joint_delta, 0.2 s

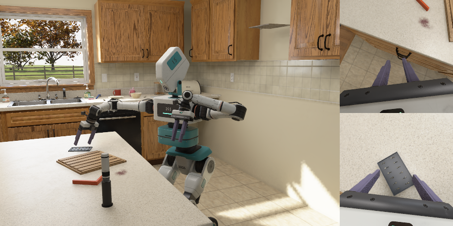R joints 94 69 -93 97 -113 92 116, 494 -500 49, 16 -38 -91, -99 -5 -16, 110. L joints 107 68 -79 130 -90 95 61, 419 268 171, 42 0 -91, 0 -100 0, 40. Torso joints 208. Base. Camera 1758 1255 594, -78 -60 -16, -61 79 -1

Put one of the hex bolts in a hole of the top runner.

R492490537422592512588460 L500500500500501500500500 B500500500
